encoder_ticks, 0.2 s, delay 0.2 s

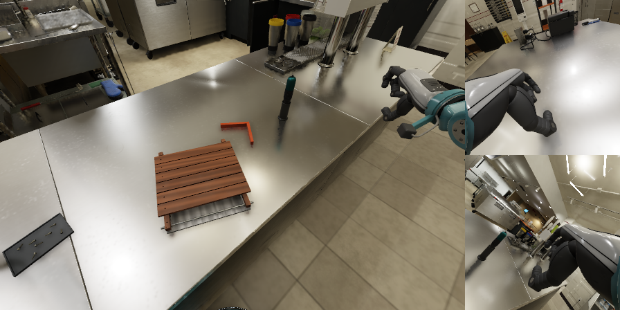R joints 25 43 4 117 30 -55 19, 589 -380 316, 64 0 -77, 77 -1 64, 30, tips 16 16 107, 16 78 108, 6 43 74. L joints 28 36 48 53 -33 -75 105, 278 808 47, 22 36 -91, 85 -52 0, 30, tips 16 -16 107, 16 -78 107, 6 -43 74. Torso joints 298. Base. Head 0 48. Camera 151 0 591, 67 0 -74, 0 -100 0
2338,2537,2097,3378,2387,1418,2263,30,16,16,107,16,78,108,6,43,74,2367,2461,2594,2654,1671,1200,3237,30,16,-16,107,16,-78,107,6,-43,74,298,0,0,2048,2047,2595

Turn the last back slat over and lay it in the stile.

2338,2537,2097,3380,2386,1417,2264,30,16,16,107,16,78,108,6,43,74,2367,2462,2595,2651,1672,1201,3237,30,16,-16,107,16,-77,107,6,-43,74,298,-32,30,1982,2047,2595
